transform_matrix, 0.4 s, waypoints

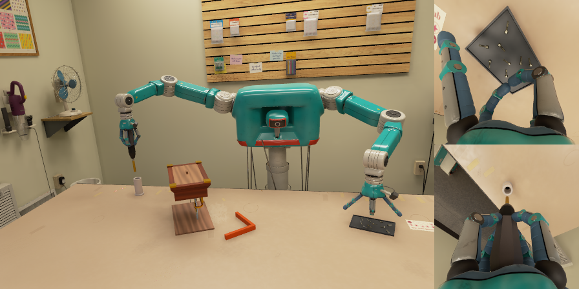R 281 -718 268, 0 0 -100, 10 -100 0, 25, tips 0 -20 122, 20 0 122, 0 19 123, -18 0 122. L 525 342 44, 0 0 -100, 97 -24 0, 0, tips 0 12 107, 92 0 112, 0 -1 105, -92 0 112. Base. Camera 1654 -11 643, -95 -19 -27, -17 98 -7
right matrix: 0.995 0.096 -0.005 0.281 0.096 -0.995 0.004 -0.718 -0.004 -0.004 -1.000 0.268; gripper: 0.025; thumb: 0.000 -0.020 0.122; index: 0.020 0.000 0.122; middle: 0.000 0.019 0.123; ring: -0.018 0.000 0.122
left matrix: 0.235 0.972 0.000 0.525 0.972 -0.235 -0.001 0.342 -0.001 0.000 -1.000 0.044; gripper: 0.000; thumb: 0.000 0.012 0.107; index: 0.092 0.000 0.112; middle: 0.000 -0.001 0.105; ring: -0.092 0.000 0.112
base: 0.000 0.000 0.000

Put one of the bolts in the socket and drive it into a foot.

right matrix: 0.996 0.088 -0.004 0.281 0.088 -0.996 0.003 -0.718 -0.004 -0.003 -1.000 0.270; gripper: 0.010; thumb: 0.000 0.005 0.108; index: -0.013 0.000 0.100; middle: 0.001 -0.017 0.097; ring: 0.014 0.000 0.099
left matrix: 0.235 0.972 0.000 0.525 0.972 -0.235 -0.001 0.343 -0.001 0.000 -1.000 0.044; gripper: 0.008; thumb: 0.000 0.011 0.111; index: 0.094 0.000 0.111; middle: 0.000 -0.011 0.112; ring: -0.096 0.000 0.109
base: 0.000 0.000 -0.001
